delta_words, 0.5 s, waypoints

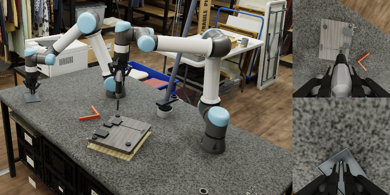R -699 1001 1981, -1 100 -2, 98 1 -18, 7. L -84 673 1567, -1 100 -2, -97 -1 24, 32. Camera 1032, 4 44 90, 100 -9 0

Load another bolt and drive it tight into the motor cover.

R down 4 tipaway 0 open 1 L up 1 tipaway 0 close 10
